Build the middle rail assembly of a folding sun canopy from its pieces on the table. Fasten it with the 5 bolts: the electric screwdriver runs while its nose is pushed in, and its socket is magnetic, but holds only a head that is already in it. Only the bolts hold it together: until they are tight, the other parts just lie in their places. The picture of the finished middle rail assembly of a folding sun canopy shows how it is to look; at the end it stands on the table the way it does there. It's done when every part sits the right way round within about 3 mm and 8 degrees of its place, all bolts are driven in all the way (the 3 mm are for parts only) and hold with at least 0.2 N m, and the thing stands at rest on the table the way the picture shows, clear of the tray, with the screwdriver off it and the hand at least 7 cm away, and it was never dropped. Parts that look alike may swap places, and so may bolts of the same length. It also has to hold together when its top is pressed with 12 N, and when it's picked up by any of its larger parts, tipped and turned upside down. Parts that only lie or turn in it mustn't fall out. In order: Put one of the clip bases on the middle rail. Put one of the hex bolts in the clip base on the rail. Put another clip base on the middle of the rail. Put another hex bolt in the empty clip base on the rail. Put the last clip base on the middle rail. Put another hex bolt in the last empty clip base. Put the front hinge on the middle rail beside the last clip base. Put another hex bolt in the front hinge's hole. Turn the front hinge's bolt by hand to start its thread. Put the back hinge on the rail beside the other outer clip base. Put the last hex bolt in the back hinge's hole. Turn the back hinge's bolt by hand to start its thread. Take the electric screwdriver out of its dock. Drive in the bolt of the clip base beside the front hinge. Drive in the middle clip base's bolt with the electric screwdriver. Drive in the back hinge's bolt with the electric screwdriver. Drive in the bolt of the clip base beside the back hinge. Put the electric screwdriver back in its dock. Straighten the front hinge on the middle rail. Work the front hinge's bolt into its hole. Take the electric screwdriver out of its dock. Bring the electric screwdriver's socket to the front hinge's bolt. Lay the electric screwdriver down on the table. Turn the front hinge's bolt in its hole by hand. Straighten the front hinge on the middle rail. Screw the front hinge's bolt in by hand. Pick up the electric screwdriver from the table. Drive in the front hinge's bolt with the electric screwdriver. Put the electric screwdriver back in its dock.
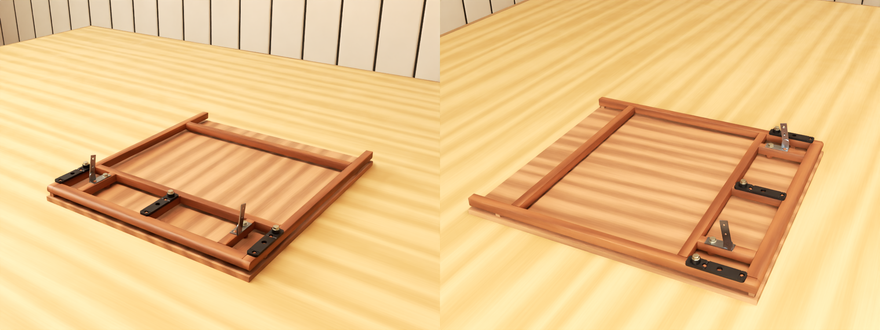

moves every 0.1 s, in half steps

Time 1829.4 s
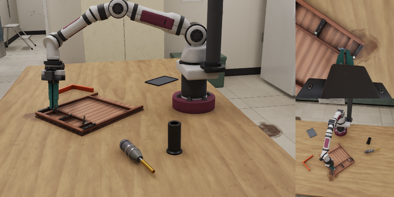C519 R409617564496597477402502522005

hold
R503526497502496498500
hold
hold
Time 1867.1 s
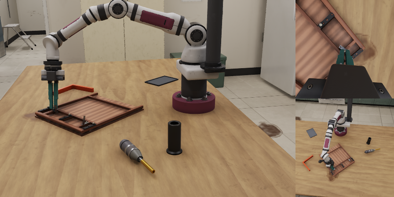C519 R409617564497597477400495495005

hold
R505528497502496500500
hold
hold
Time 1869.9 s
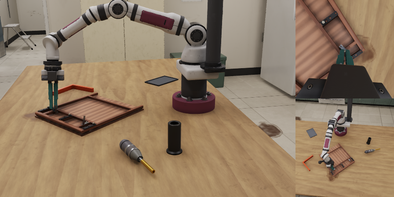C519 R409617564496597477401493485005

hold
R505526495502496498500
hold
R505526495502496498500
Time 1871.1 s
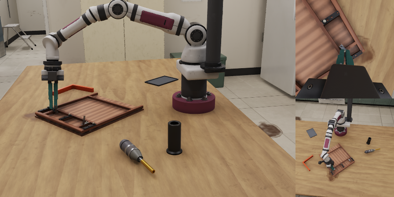C519 R409617564497597477402492480005

R503526495502496500500
hold
R505528495500496500500
R505528495500494500500
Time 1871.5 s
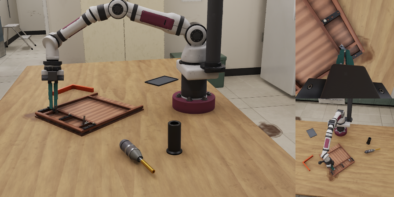C519 R409617564496597477403491479005

hold
hold
R505528495502496498500
hold
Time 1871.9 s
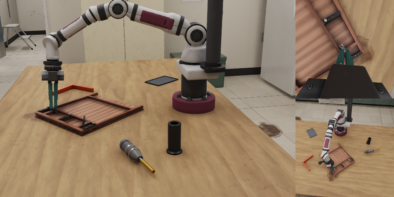C519 R409617564496597477403491477005

R505528495500496500500
R505528495500496500500
hold
R505528495502494498500
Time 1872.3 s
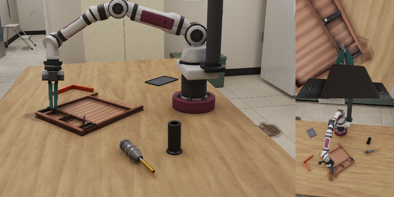C519 R409617564496597477403490476005

hold
hold
R505528495500496500500
hold
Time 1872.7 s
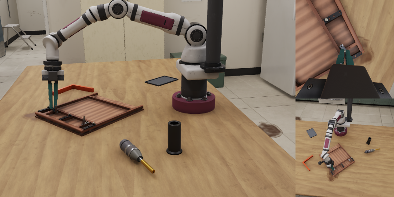C519 R409617564496597477404490474005

R505528495502496498500
R505528495502494498500
hold
hold
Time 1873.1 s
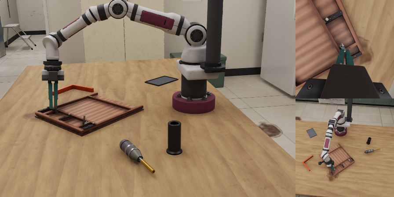C519 R409617564496597477404490473005

R505526495500496500500
hold
R505526495502496498500
R505526495502494498500
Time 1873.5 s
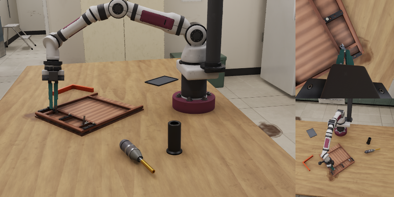C519 R409617564496597477405489472005

hold
hold
R505526495500496500500
hold
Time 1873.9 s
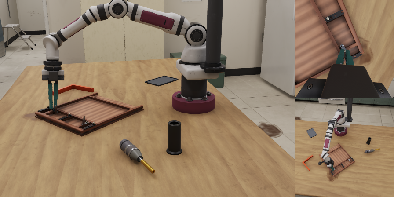C519 R409617564496597477405489470005

R505526495500496498500
R505528495500496498500
R505528495502494498500
hold
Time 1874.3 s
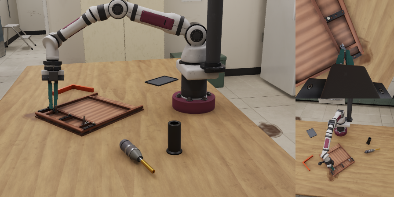C519 R409617564496597478406489468005

R505526495502496500500
R505526495500496500500
hold
hold
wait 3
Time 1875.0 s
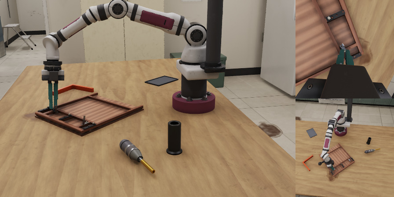C519 R409617564496597477406488467005

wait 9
R505526495502498498509
R505518497
R504512499500502498500
R506510499500528492500
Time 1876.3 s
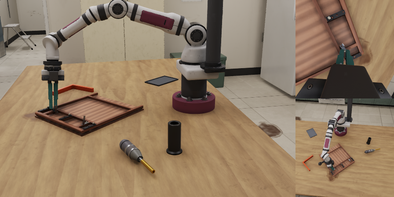C519 R409617564496597477406489467006

R506510499499552485500
R506510499499544487500
hold
hold
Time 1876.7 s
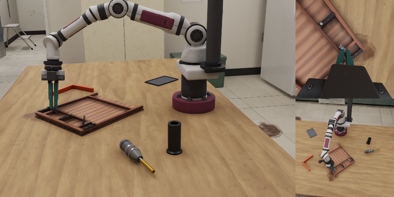C519 R409617564496597477400494492005

hold
hold
R504510499501500496490
hold
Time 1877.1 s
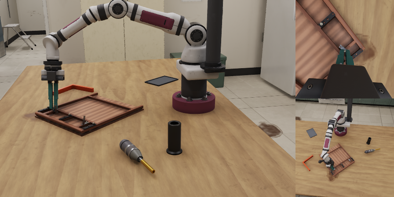C519 R409617564497597477400495492005

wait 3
R504514499
R505516497
R505520497
R505522495
R505524495
R503526495
hold
hold
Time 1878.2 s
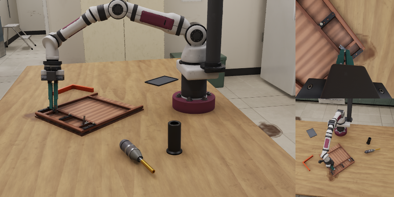C519 R409617564497597477400495493005

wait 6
R503526495500498500500
hold
R505526495502496500500
hold
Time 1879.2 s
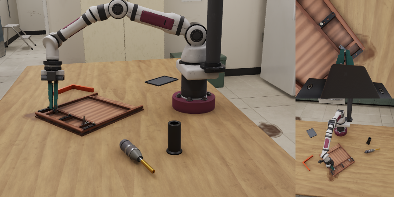C519 R409617564496597477401494492005

hold
R505528495500496498500
hold
hold
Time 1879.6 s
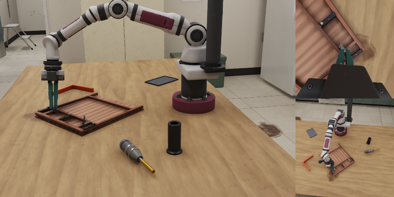C519 R409617564496597477401494490005

R504528493500496498500
hold
R504528493502496500500
hold
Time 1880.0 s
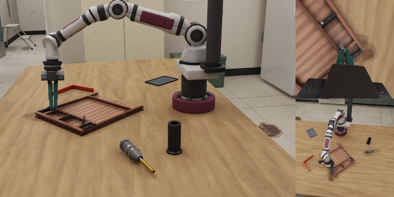C519 R409617564497597478401494489005

R504526493500496500500
hold
R504526493500496500500
hold
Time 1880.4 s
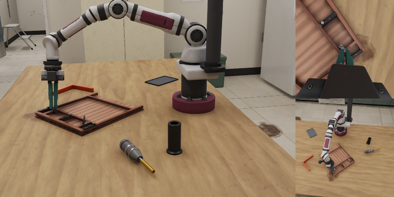C519 R409617564496597477401493487005

R504526493500496500500
hold
R503528495500496498500
R503526495500496498500
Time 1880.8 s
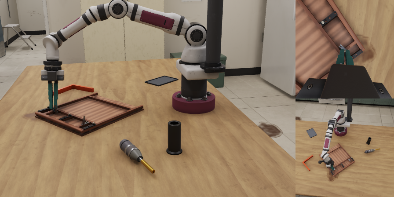C519 R409617564497597477401493486005

R503526495500496500500
R503526495502496500500
R505526495502496500500
hold
